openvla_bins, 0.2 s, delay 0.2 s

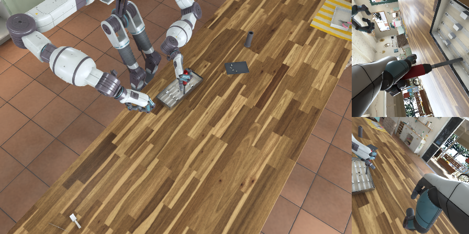R -170 -32 1399, 0 52 86, 100 7 -5, 17, tips 25 32 133, 26 85 135, 9 55 93. L 115 -215 1642, 88 44 18, 29 -79 54, 0, tips 84 -118 98, 31 -41 84, 7 -41 72. Base. Camera 1469, 0 -51 -86

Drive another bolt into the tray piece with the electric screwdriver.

128 128 128 128 128 128 37 128 128 128 128 128 128 128 128 128 126 129 125 132 129 127 0 128 128 128 128 128 128 128 128 128 128 128 128
